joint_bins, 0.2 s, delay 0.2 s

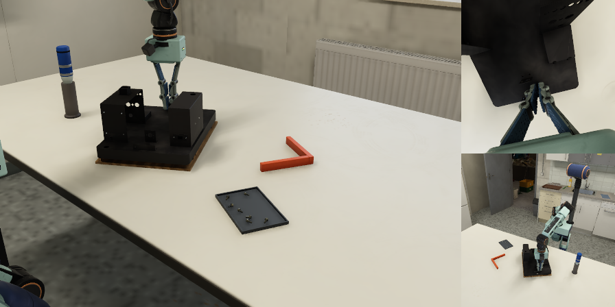R joints -30 58 -42 75 40 61 130, 630 73 65, 0 0 -100, -54 84 0, 5. Torso joints 310. Base. Camera -203 -953 514, 66 62 -42, 69 -73 0

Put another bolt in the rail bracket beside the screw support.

128 128 128 129 128 127 128 0 128 128 128 128
